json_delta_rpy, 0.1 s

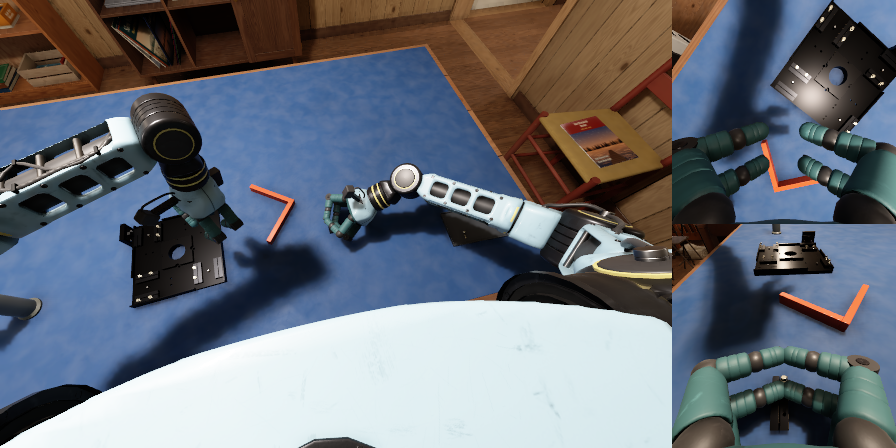R 395 -53 793, -1 85 -53, 100 2 0, 0, tips 19 -5 108, 19 6 108, -19 5 108, -19 -5 108. L 380 175 911, -14 16 -98, 76 65 0, 25, tips 19 21 109, 19 -21 109, -19 -22 109, -19 21 109. Base. Camera 114 -14 1371, 43 -10 -90, -22 -97 0

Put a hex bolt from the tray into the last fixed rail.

{"right": {"position": {"x": 0.4, "y": 0.7, "z": -1.0}}, "left": {"grip": 0.22}}
